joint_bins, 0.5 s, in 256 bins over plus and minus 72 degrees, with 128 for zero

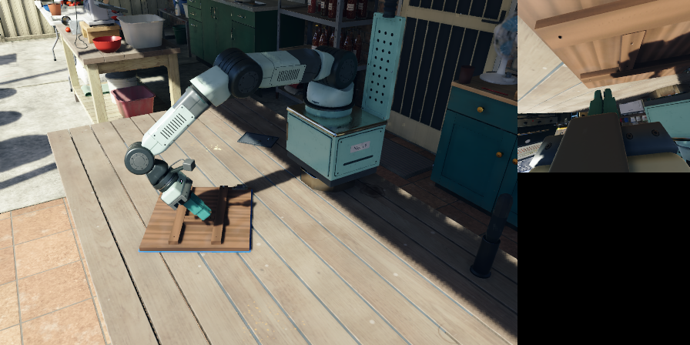R joints -12 77 -16 55 38 90 18, 501 95 84, -58 35 -74, -50 -86 -1, 6. Camera 830 963 729, -43 -75 -49, -87 50 0

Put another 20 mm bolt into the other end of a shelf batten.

126 138 131 115 130 130 134 0
